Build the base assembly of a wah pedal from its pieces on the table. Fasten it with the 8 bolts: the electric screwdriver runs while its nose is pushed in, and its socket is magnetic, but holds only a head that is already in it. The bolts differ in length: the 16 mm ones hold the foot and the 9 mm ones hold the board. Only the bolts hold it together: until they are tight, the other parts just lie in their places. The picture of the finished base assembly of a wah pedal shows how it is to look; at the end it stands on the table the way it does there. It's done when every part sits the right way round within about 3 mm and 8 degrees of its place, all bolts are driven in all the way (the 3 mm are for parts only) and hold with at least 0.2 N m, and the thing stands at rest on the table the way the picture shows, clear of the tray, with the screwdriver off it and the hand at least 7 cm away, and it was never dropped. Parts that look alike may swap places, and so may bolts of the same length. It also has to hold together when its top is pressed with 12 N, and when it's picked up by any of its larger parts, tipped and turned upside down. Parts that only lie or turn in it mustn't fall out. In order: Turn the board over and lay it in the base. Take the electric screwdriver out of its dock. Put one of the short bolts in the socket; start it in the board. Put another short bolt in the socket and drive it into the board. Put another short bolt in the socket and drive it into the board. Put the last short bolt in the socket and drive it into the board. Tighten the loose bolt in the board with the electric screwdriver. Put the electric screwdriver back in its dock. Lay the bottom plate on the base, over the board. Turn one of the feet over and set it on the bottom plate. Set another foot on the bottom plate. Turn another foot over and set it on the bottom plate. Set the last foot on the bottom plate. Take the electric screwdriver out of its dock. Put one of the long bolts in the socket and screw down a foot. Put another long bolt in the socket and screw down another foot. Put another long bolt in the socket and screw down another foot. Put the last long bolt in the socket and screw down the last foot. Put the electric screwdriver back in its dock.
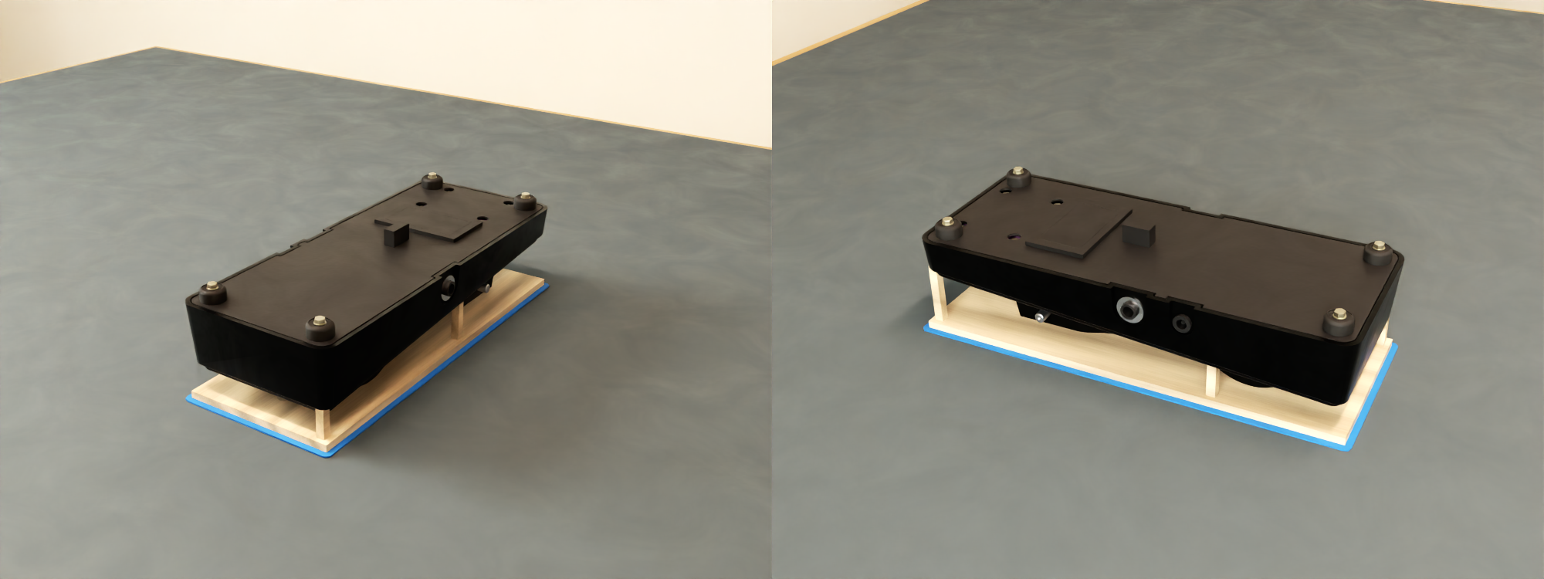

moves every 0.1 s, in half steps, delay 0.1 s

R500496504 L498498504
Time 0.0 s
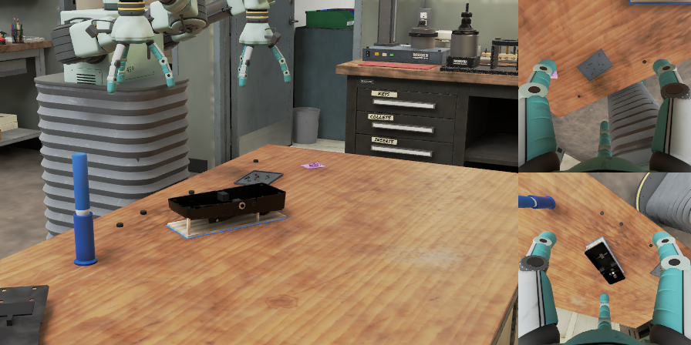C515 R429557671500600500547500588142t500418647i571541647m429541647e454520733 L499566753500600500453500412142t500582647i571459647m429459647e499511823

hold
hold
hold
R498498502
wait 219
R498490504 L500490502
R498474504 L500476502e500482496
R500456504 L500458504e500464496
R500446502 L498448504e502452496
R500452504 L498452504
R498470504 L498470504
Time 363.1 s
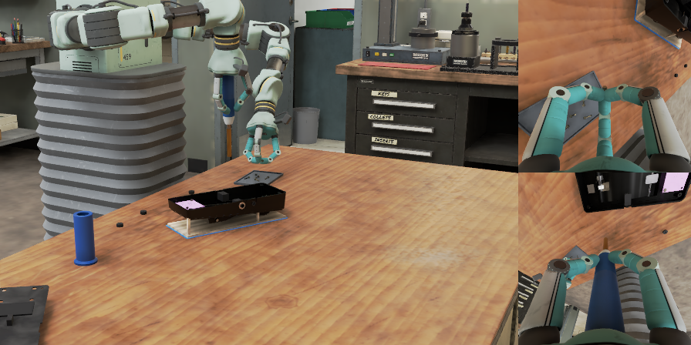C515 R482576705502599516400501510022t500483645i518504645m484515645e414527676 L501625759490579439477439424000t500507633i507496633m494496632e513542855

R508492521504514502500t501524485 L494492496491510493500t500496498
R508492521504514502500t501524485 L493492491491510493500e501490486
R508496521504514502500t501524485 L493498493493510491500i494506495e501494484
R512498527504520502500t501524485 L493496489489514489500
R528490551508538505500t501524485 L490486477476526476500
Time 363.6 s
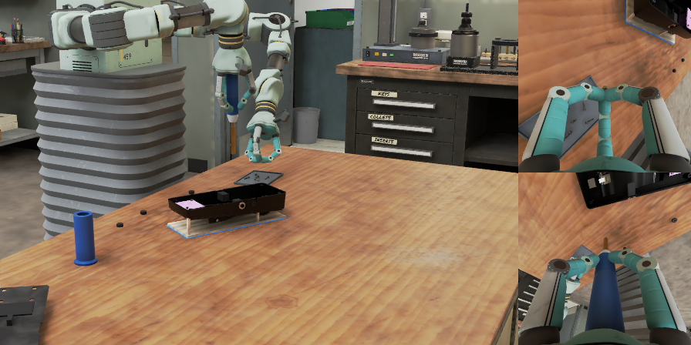C515 R485577709502598519402498520022t500483645i518504645m484515645e417528678 L501625757489575435469436430000t500507633i507496633m494496632e513540853

R540490576511556509500t501524485 L485484463461538463500
R545496586513560511500t501524485 L482484454450546452500
R540500578511554511500t501524485 L482480452446546445500
R528504554509538509500t501524485 L484480450449542444500
R515506533506524504500t501524485 L484484450453534444500
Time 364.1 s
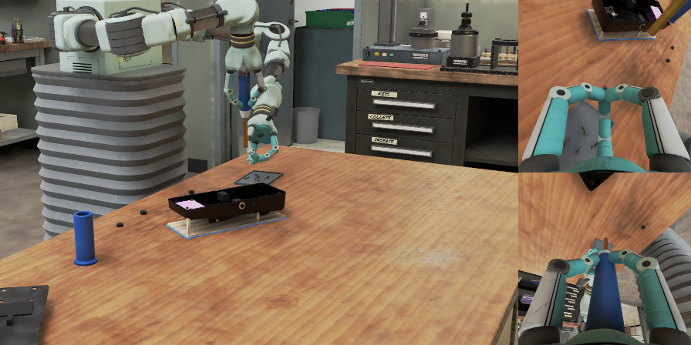C515 R493576724504597525417489554022t500483645i518504645m484515645e427532684 L498621748488557418433435465000t500507633i507496634m494496632e511554857

R505502514504512502500t501524485 L486488453460526452500
Rt501524485 L488494457469518463500
R498496502t501524485 L491496467480512476500
Rt501524485 L494500477489506487500
Rt501524485
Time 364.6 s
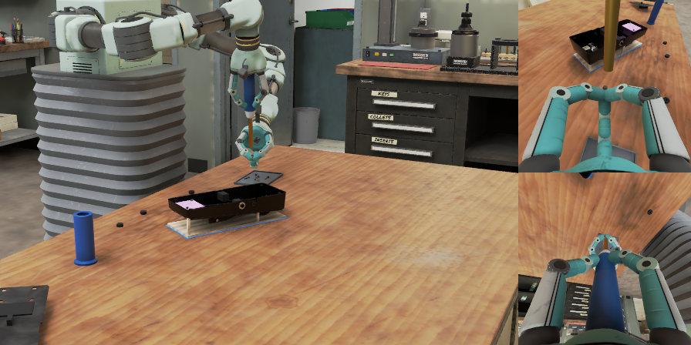C515 R495577727504596527421486560022t500483645i518504645m484515645e428533685 L496619738487539409412453492000t500507633i507496634m494496632e507568856

Rt501524485 L496498496
Rt501524485
Rt501524485
Rt501524485
Rt501524485
Rt501524485
Rt501524485i466488477
Rt501524485
Rt501524485
Rt501524485
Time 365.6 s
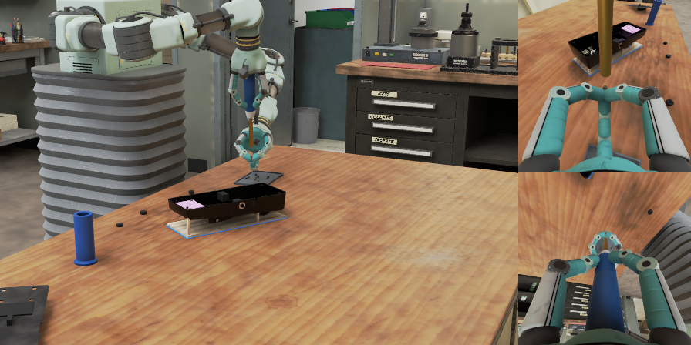C515 R495577727504596527421487560022t500483645i518504646m484515645e428533685 L496620737487538408412453493000t500507633i507496634m494496632e507569856

Rt501524485
Rt501524485
Rt501524485
Rt501524485
Rt501524485
Rt501524485
Rt501524485
Rt501524485
Rt501524485
Rt501524485
Rt501524485m528478478
Rt501524485
Rt501524485i466488478
Rt501524485
Rt501524485 Li494505494
Rt501524485
Rt501524485
Rt501524485
Rt501524485
Rt501524485
R498504498t501524485
R497520492t501524485
R497532490t501524485
R496530496t501524485
R498520502t501524485
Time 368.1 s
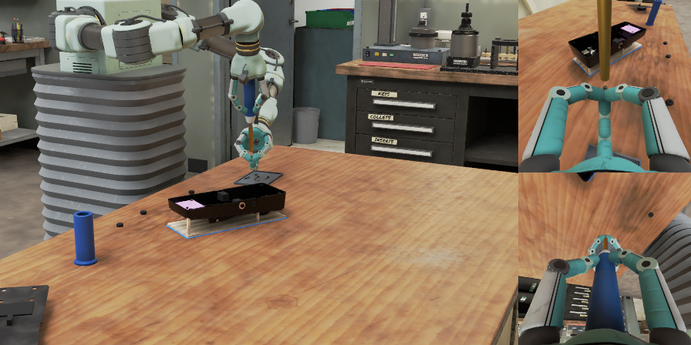C515 R495582725504596527421486560022t500483645i518504646m484515645e427536685 L496620737487538408412453493000t500507633i507496634m494496632e507569856

Rt501524485
Rt501524485
Rt501524485
Rt501524485
Rt501524485
Rt501524485
Rt501524485
Rt501524485
Rt501524485
Rt501524485
Rt501524485
Rt501524485
Rt501524485
Rt501524485i466489477
Rt501524485
Rt501524485
Rt501524485
Rt501524485
Rt501524485
Rt501524485
Rt501524485
Rt501524485
Rt501524485
Rt501524485
Rt501524485
Rt501524485m529478478
R496500502t501524485
R496502504t501524485
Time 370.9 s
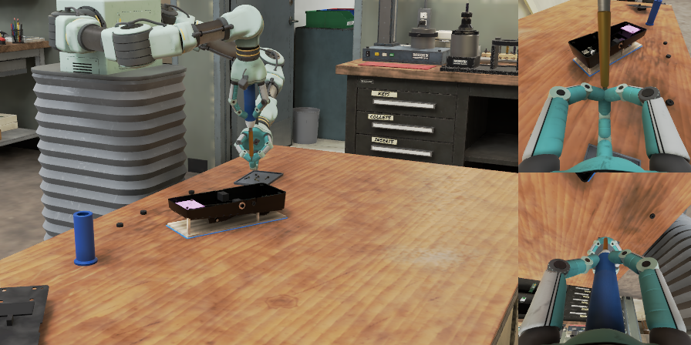C515 R495583726504596527421487560022t500483645i518505646m484515645e427537685 L496620737487538408412453493000t500507633i507496634m494496632e507569856

R496506504t501524485
R498504504t501524485
R498504502t501524485 Li494503496
R500500500t501524485i466488477
R500498502t501524486
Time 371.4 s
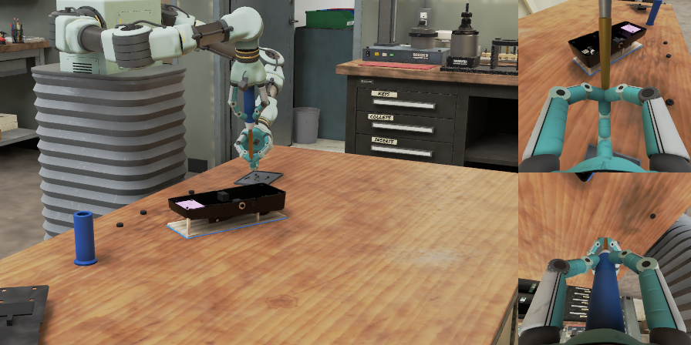C515 R495585726504596527421486560022t500483645i518505646m484515645e427538685 L496620737487538408412453493000t500507633i507496634m494496632e507569856

Rt501524486
R498496504t501524486
R496496504t501524485
Rt501524485
R494498503t501524485 Li494504495
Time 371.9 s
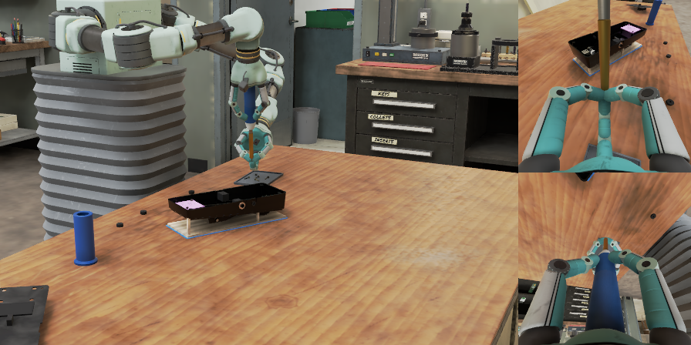C515 R495585726504596527421486560022t500483645i518504646m484515645e428538685 L496620737487538408412453493000t500506633i507496634m494496632e507569856

R494498501t501524485
R494498499t501524485
R498498498t501524485
R500498498t501524486
R502498500t501524486
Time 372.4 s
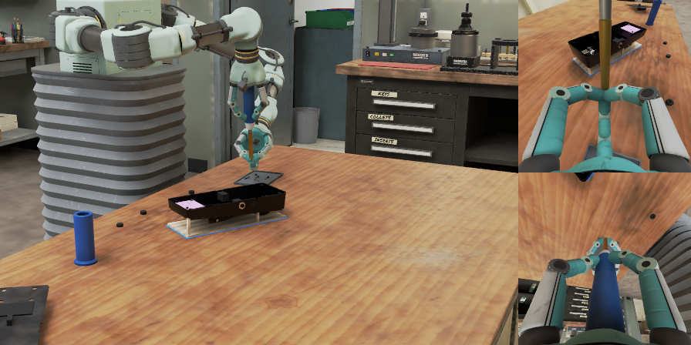C515 R494585726504596527421487560022t500483645i518505645m484515645e427538685 L496620737487538408412454493000t500507634i507496634m494496632e507569856

R502498502t501524486
R502496504498500500500t501524486
R499496506t501524486
R496496506t501524486 Lt500496497i494505495
R492496505t501524486
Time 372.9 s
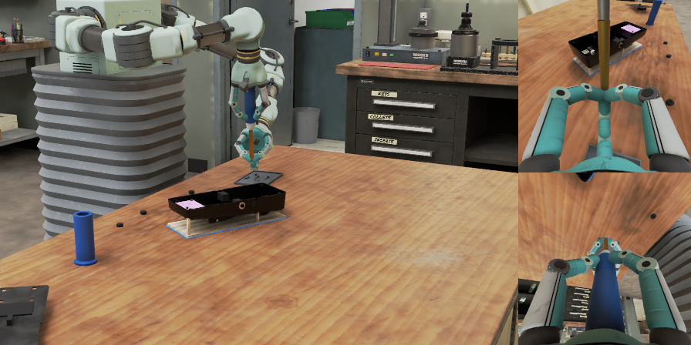C515 R495585726504596526421487560022t500483645i518505646m484515645e428538685 L496620737487538408412454493000t500506633i507496634m494496632e507569856

R492498501t501524486
R492498499t501524485
R494500496t501524485
R498500496t501524486
R502498496t501524486
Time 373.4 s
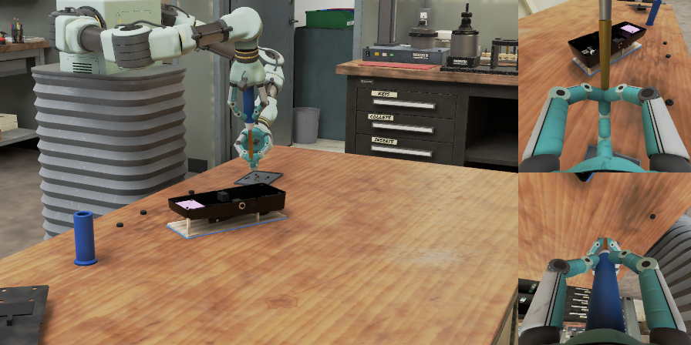C515 R494585726504596526421487560022t500483645i518504645m484515645e427538684 L496620737487538408412453493000t500507633i507496634m494496632e507569855

R504498500500496500500t501524486
R506496504498484496500t501524486
R503496508497470492500t501524486
R499494510495458488500t501524486
R495494510497456486500t501524486
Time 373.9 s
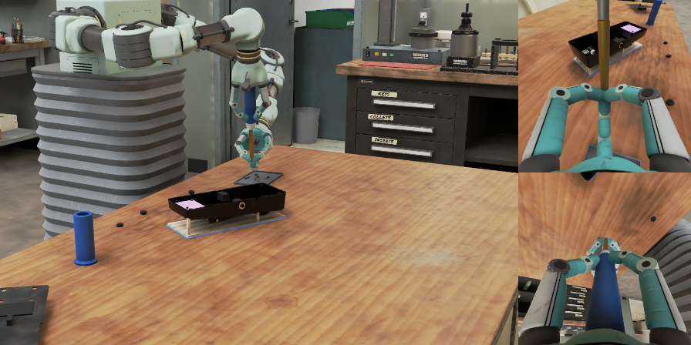C515 R495585726504596527415489551022t500483645i518505646m484515645e428537685 L496620737487538408412454493000t500506633i507496634m494496632e507569856

R494496505497454486500t501524486
R494498501499456488500t501524486
R496498500499454488500t501524486
R498496500499454488500t501524486
R500496502497444484500t501524486
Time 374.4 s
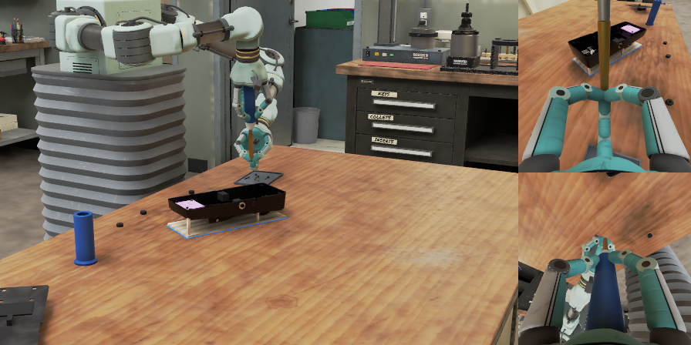C515 R495585727504596526402499520022t500483645i518504645m484515645e427536685 L496620737487538408412453493000t500507633i507496634m494496632e507569856

R500496504498432482500t501524486
R498498504496424480500t501524486
R498496504496422480500t501524486
R498496504496422480500t501524486
R498496504498422478500t501524486
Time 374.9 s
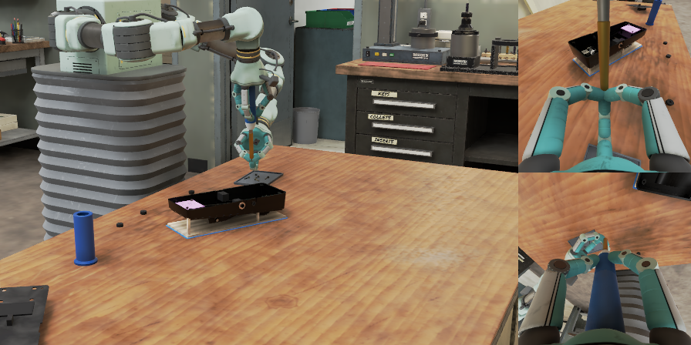C515 R495585727504596526406513469022t500483645i518504645m484515645e428533685 L496620737487538408412454493000t500507633i507496634m494496632e507569856

R496498504498422478500t501524486m530479478
R496496504496422478500t501524486
R496496506496420480500t501524486
R496496506496426482500t501524486
R496498504497450488500t501524486
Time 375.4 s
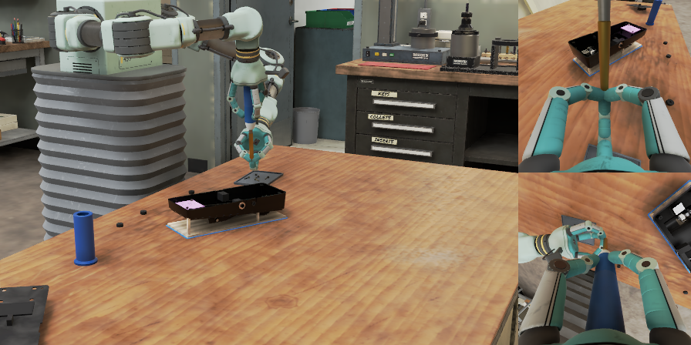C515 R495585728504596527442524422022t500483645i518504645m484515645e427531685 L496620737487538408412454493000t500507633i507496634m494496632e507569856

Rt501524486
Rt501524486
Rt501524486
Rt501524486
R498496502t501524486e505468506
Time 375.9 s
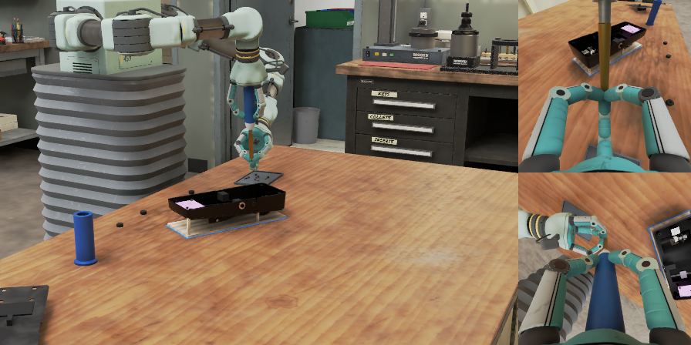C515 R495585728504596527456526414022t500483645i518504645m484515645e427531685 L496620737487538408412454493000t500507633i507496634m494496632e507569855

Rt501524486
Rt501524486 Li494504496
Rt501524486
Rt501524486
Rt501524486 Li494504495
Rt501524486
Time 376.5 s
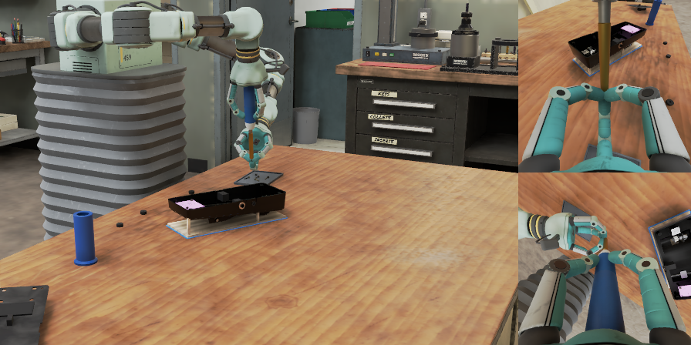C515 R495585728504596527456526414022t500483645i518504645m484515645e427527685 L496620737487538408412453493000t500507633i507496634m494496632e507569855

Rt501524486 Li494503496m504503497
Rt501524486 Lt500497497i495503496m503502498
Lt500497498i496503497
Rt501524486 Li496502497m502501499
Rt501524486 Lt500498498i497502498
R496494500
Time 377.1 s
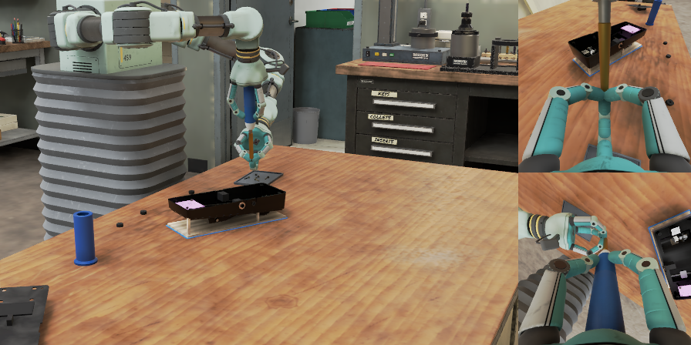C515 R495585728504596527456526414022t500483645i518504645m484515645e427527685 L496620737487538408412454493000t500507633i507496634m493496633e507569855

R496490500 Lm501501499
R496486498 Lt500498499
R496480498i466489477 Li497501498
R498478496500512504500
R498476496501528508500m529478477
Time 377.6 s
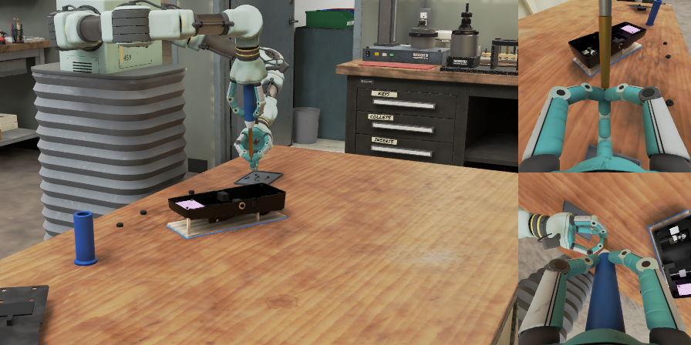C515 R495583727504596527455526414022t500483645i518504646m484515645e427525685 L496620737487538408412454493000t500507634i507496634m493496633e507568856

R498478496501540512500
R498480496501542512500
R498484496501530508500
R498490500500516504500
hold
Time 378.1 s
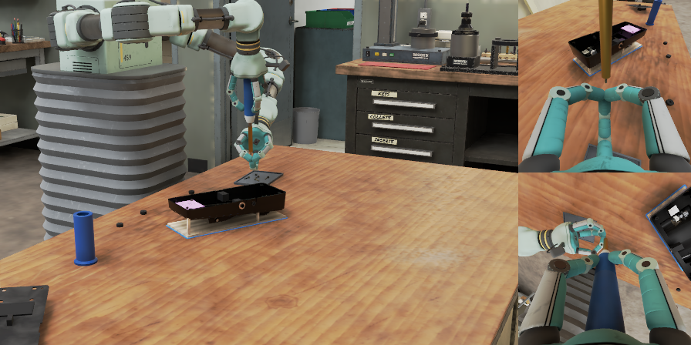C515 R495580726504596527434523429022t500483645i518504645m484515645e427524685 L496620737487538408412454493000t500507634i507496634m493496633e507568856

hold
R498496502500500500500
hold
Rt501524486
Rt501524486
Rt501524486
Rt501524486
Rt501523486
Rt501523486
Rt501524486
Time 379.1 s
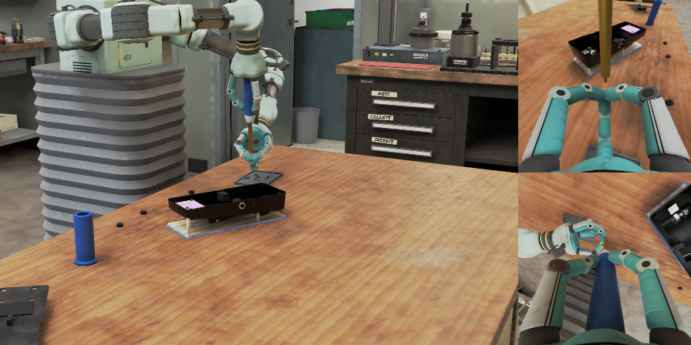C515 R495580726504596527433522429022t500483645i518504645m484515645e427524685 L496620737487538408412453493000t500507634i507496634m493496633e507568856

Rt501524486
Rt501524486
Rt501523486
Rt501523486
Rt501523486
Rt501524486
Rt501524486
Rt501523486
Rt501523486
Rt501523486
Rt501523486
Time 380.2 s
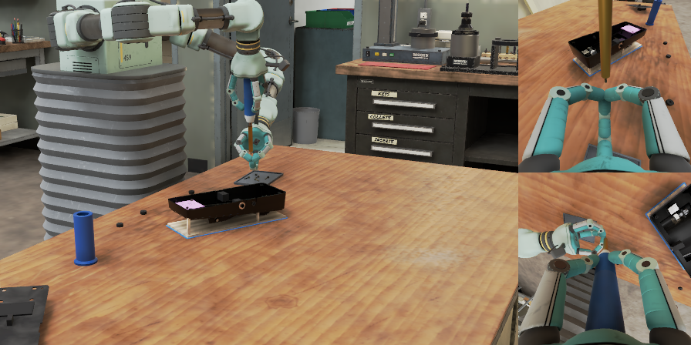C515 R495580726504596527433522429022t500483645i518504645m484515645e427524685 L496620737487538408412453493000t500507634i507496634m493496633e507568856

Rt501523486
Rt501523486
Rt501523486
Rt501523486
Rt501523486
Rt501523486
Rt501523486
Rt501523486
Rt501523486
Rt501523486
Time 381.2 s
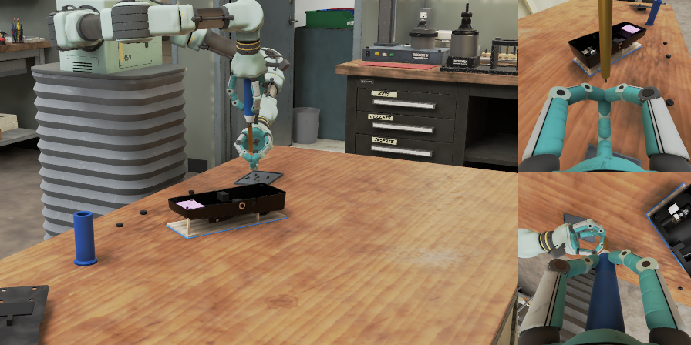C515 R495580726504596527433522429022t500483645i518504645m484515645e427524685 L496620737487538408412453493000t500507634i507496634m493496633e507568856

Rt501523486
Rt501523486
Rt501523486
Rt501523486
Rt501523486
Rt501523486
Rt501523486
Rt501523486
Rt501523486
Rt501523486
Rt501523486
Rt501523486
Rt501523486
Rt501523486
Rt501523486m529477477
Rt501523486
Rt501523486
Rt501523486
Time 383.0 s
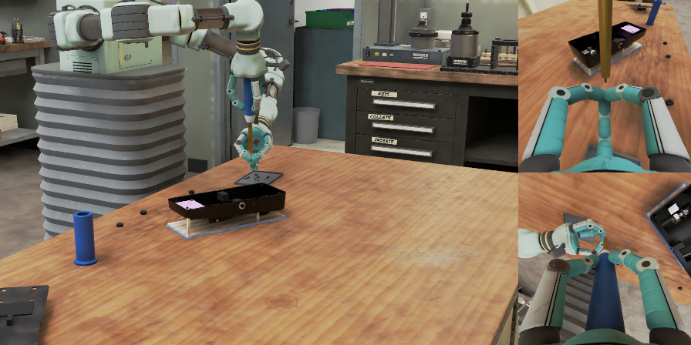C515 R495580726504596527433522429022t500483645i518504645m484515645e427524685 L496620737487538408412453493000t500507634i507496634m493496633e507568856

Rt501523486
Rt501523486
Rt501523486
Rt501523486
Rt501523486
Rt501523486
Rt501523486
Rt501523486
Rt501523486
Rt501523486
Rt501523486
Rt501523486
Rt501523486i466490477
Rt501523486
Rt501523486
Rt501523486
Rt501523486
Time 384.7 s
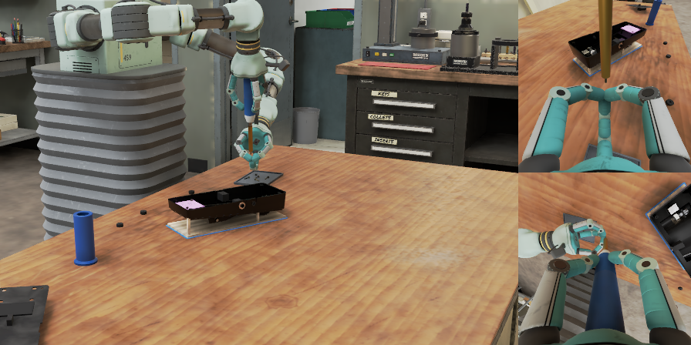C515 R495580726504596527433522429022t500483645i518505645m484515645e427524685 L496620737487538408412453493000t500507634i507496634m493496633e507568856

Rt501523486
Rt501523486
Rt501523486
Rt501523486
Rt501523486
Rt501523486
Rt501523486
Rt501523486
Rt501523486m530478476
hold
Ri466489477
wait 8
L500496504i498501498
L501494512t500501499i500500499m500500499
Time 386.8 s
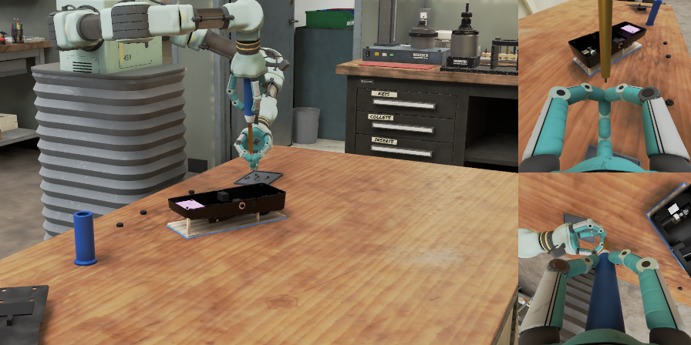C515 R495580726504596527433522429022t500483645i518504645m484515645e427524685 L496620737487538408412453493000t500507634i507496634m493496633e507568856

R496496500 L502490524500498502500t500504499i503498499m497498500
R493496491 L503486536505494510500t500507499i505497499m495497500
R488496481 L502484544510490521500
R479498460496500500500 L504486545519482534500
R471500441494500501500 L503490540526476544500
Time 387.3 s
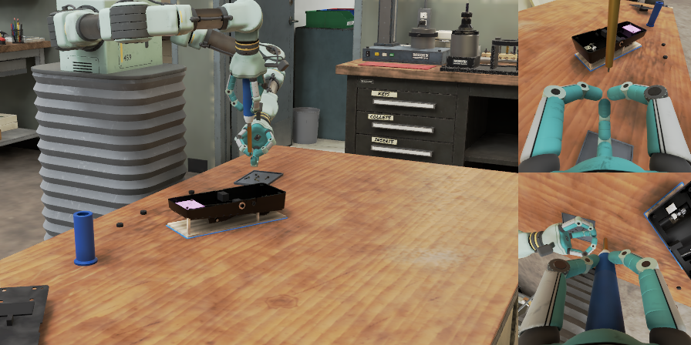C515 R494580723504596526433522429022t500483645i518504645m484515645e425524684 L497618744488541410418445486011t500514632i512493632m488493633e508563861

R463500419490500501500 L501494534534468555500e524414482
R456502404490500501500 L500498528537462559500
R453500396488500501500 L498502524539456561500
R451502394488500503500 L500504522539454559500
R451502394486500503500 L500504524537450557500
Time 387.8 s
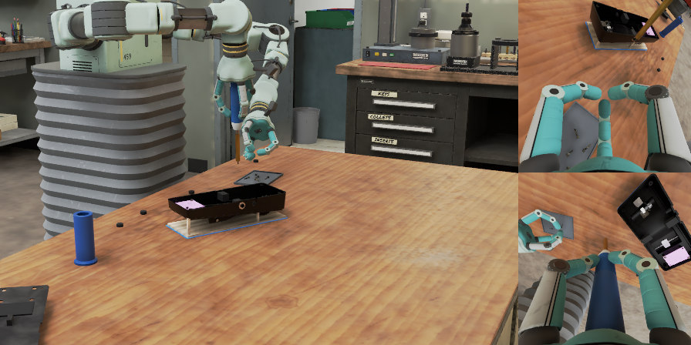C515 R485581703503598519433516427022t500483645i518504645m484515645e414522677 L497618751491559420456426450012t500514632i512493632m488493633e513546857

R451502394486500503500 L500502524536448555500
R451502394486500503500 L500504524536444553500
R451504394486500503500 L498504524536442551500
R453504394486500503500 L500504522536438549500
R454504398486500501500 L498504522536436545500
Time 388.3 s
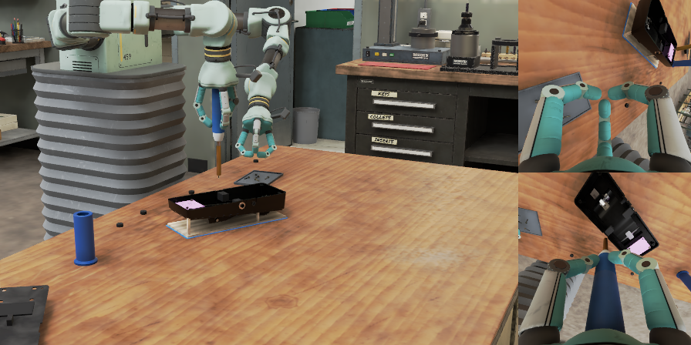C515 R475583679501600509433507426022t500483645i518504645m484515645e403520672 L498620756494576435512436424012t500514632i512493632m488493633e514533850

R458508408488500501500 L500502522535434543500e497462462
R461512420490500501500e479510492 L500502524533434539500e496480472
R469516439492500501500 L500502524531432537500e498496482
R477520458494500501500 L498508526531430535500
R488516477 L498504524532426531500e497492470
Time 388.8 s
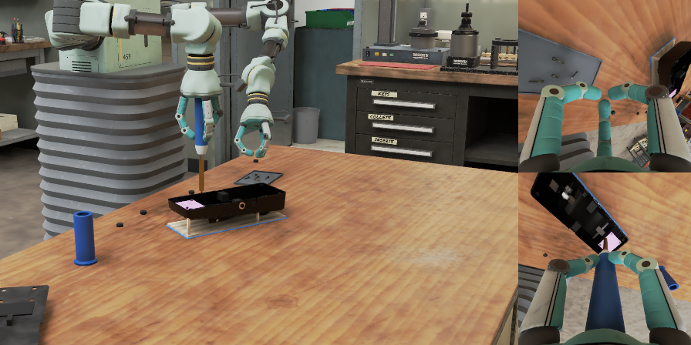C515 R467587662500600503433502426022t500483645i518504645m484515645e397522670 L499622761498588453565466432012t500514632i512493632m488493633e513529845

R495508490 L500502522532426527500e497498470
L498506524530424523500
R498500502 L498508524528424520500
L500508524527424516500
L500512524525428512500e495506467
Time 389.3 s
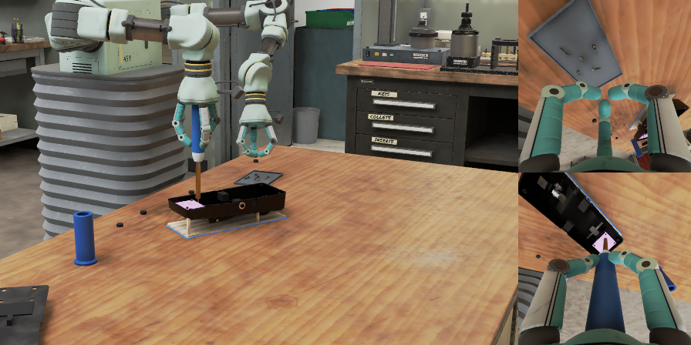C515 R466589660500600502433501426022t500483645i518504645m484515645e396523670 L499624766502597474596491475012t500514632i512493632m488493633e512527838

L500524526521440510500
L500534526516454505500
L502544526510470503500
L502546524506484501500
L500540518502494500500e501544506
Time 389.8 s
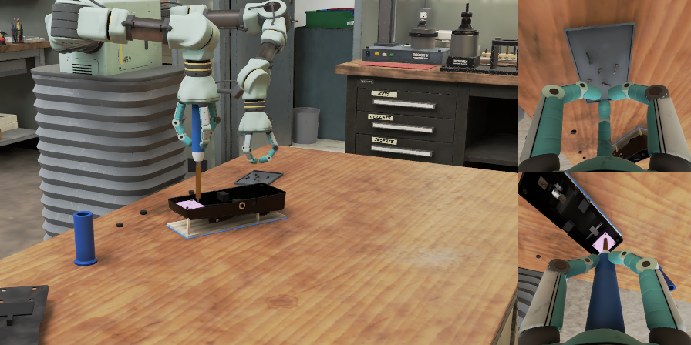C515 R467588660500600502433501426022t500483645i518504645m484515645e396523670 L499632771504599487600497508012t500514632i512493632m488493633e512531835

Re510496501 L499528514
R498496504t500523487 L499516508e501530510
Re510488501
hold
hold
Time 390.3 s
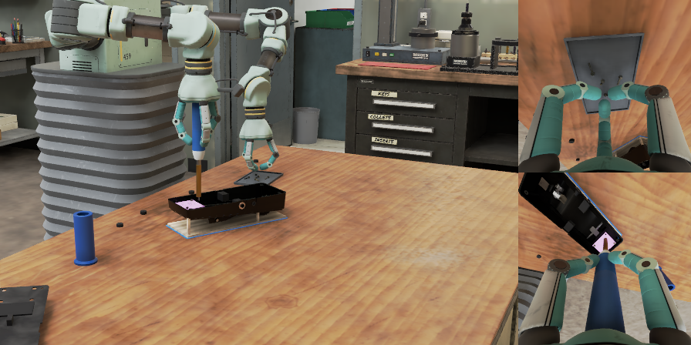C515 R467588660500600502433501426022t500483645i518504645m484515645e397522670 L500636773504599487600497508012t500514632i512493632m488493633e512536836

hold
hold
L498496504
hold
hold
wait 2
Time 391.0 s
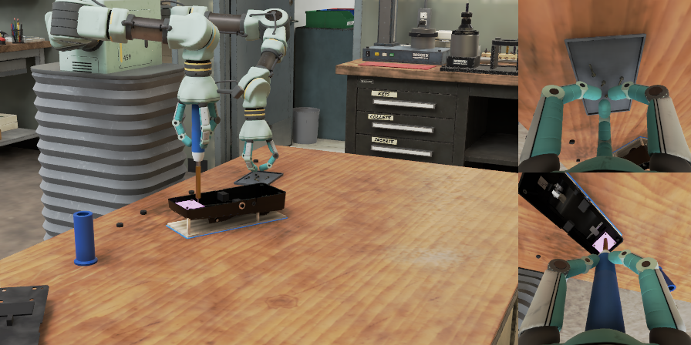C515 R466589660500600502433501426022t500483645i518504645m484515645e396522670 L500636773504599487600497508012t500514632i512493632m488493633e512537837

hold
hold
hold
hold
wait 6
R502496502
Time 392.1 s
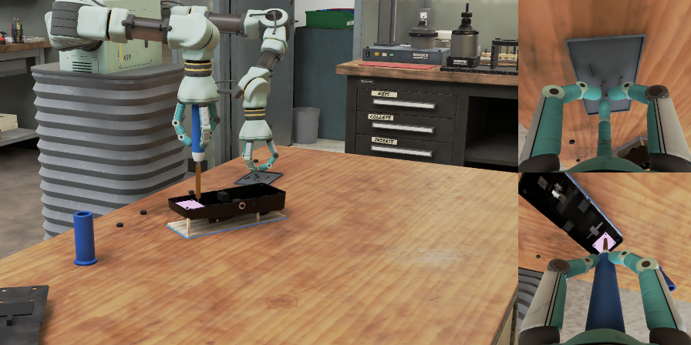C515 R466589660500600502433501426022t500483645i518504645m484515645e396522670 L500636773504599487600497508012t500514632i512493632m488493633e512537836

R508498501
R512500501498500500500
R514500501
R510498503
hold
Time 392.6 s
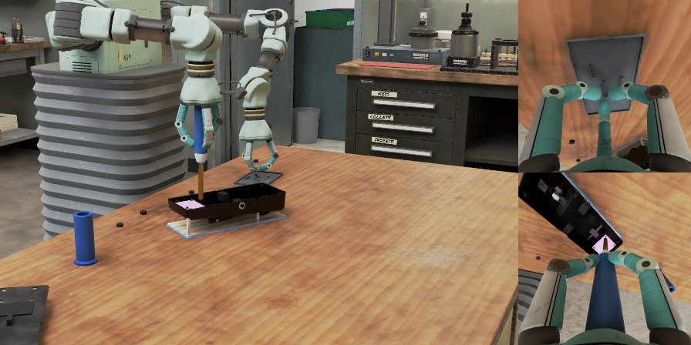C515 R469589660500600501433501426022t500483645i518504645m484515645e399523671 L500636773504599487600497508012t500514632i512493632m488493633e512537836

hold
hold
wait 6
R498496502
R498500502
R498502502
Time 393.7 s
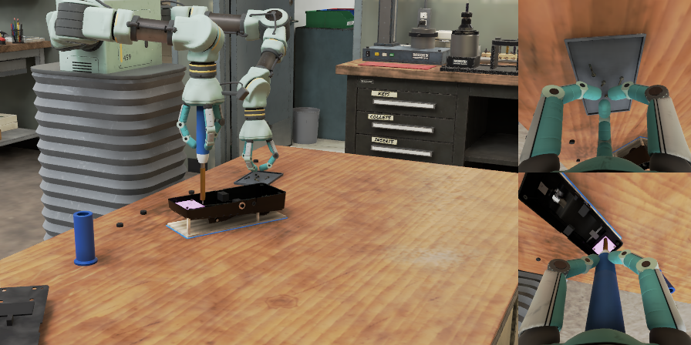C515 R469590660500600501433501426022t500483645i518504645m484515645e399523671 L500636773504599487600497508012t500514632i512493632m488493633e512537836

R498502504
R500502504
R500502504
R500502504
R498502504
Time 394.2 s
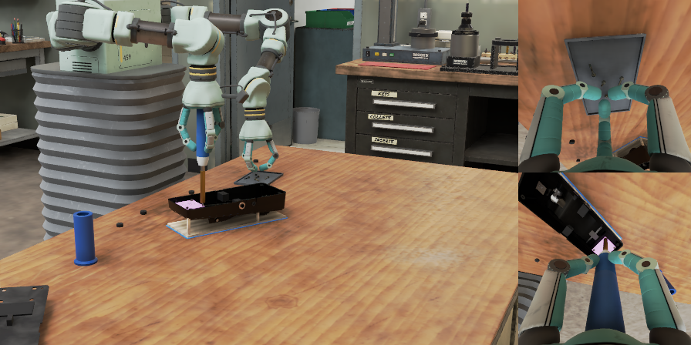C515 R469591660500600501433501426022t500483645i518504645m484515645e399524671 L500636773504599487600497508012t500514632i512493632m488493633e512537836

R498502504
R498502504
R498502504
R498494504
hold
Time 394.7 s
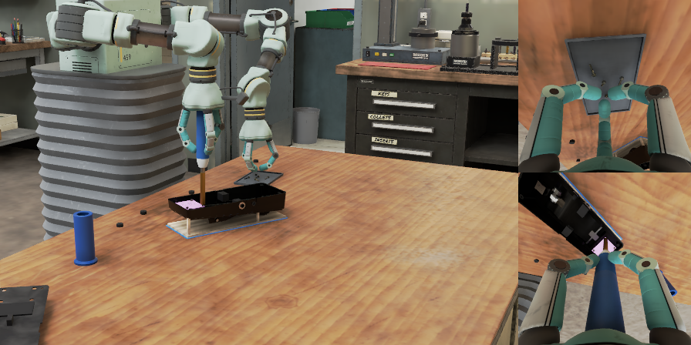C515 R469592660500600501433501426022t500483645i518504645m484515645e399524671 L500636773504599487600497508012t500514632i512493632m488493633e512536836

hold
hold
hold
hold
hold
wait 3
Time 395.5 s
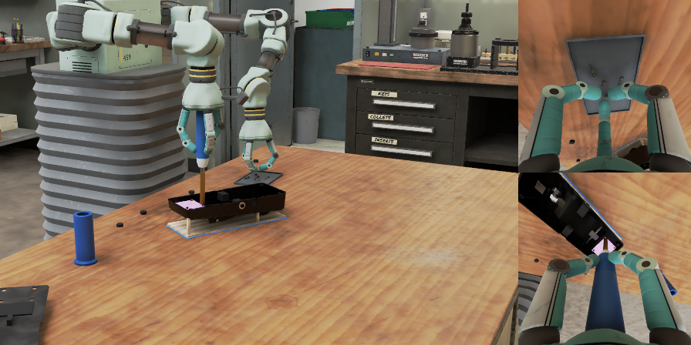C515 R469592660500600501433501426022t500483645i518504645m484515645e399524670 L500636773504599487600497508012t500514632i512493632m488493633e512537836

hold
hold
hold
hold
hold
hold
hold
hold
hold
hold
hold
hold
hold
hold
Rm530477475
hold
hold
hold
hold
hold
hold
hold
hold
hold
Rt500522487
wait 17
R500496504
hold
R499498506
hold
hold
R496498504
R496496502
hold
R498496500
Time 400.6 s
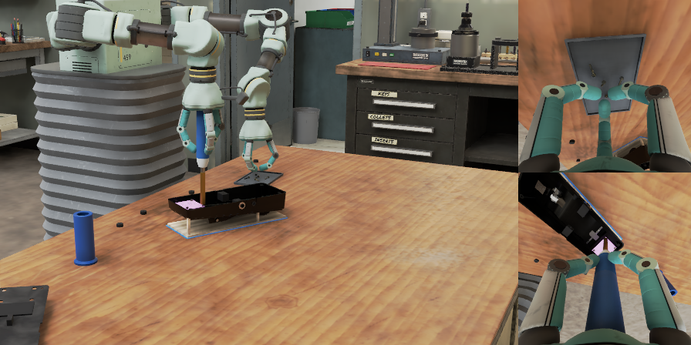C515 R469592660500600501433501426022t500483645i518504645m484515645e399524670 L500636773504599487600497508012t500514632i512493632m488493633e512537836

R500496500
R502496502i466490478
R503496506
hold
R499496506
